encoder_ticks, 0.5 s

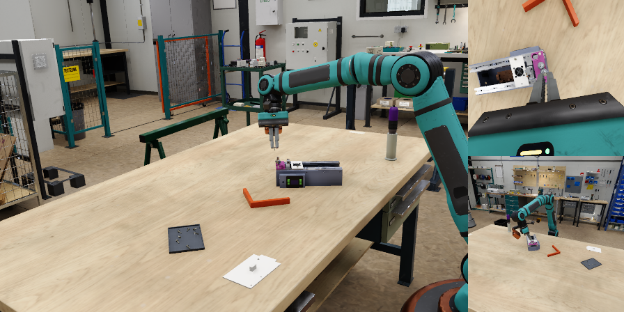R joints 17 21 81 17 95 49, 790 -152 894, -19 38 -91, 92 40 -2, 6. Base. Camera 182 1325 1361, 45 -84 -30, -89 -45 -5
2238,2290,2973,2239,3128,2601,6,0,0,2048

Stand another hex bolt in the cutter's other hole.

2266,2308,3001,2273,3106,2565,0,0,0,2048
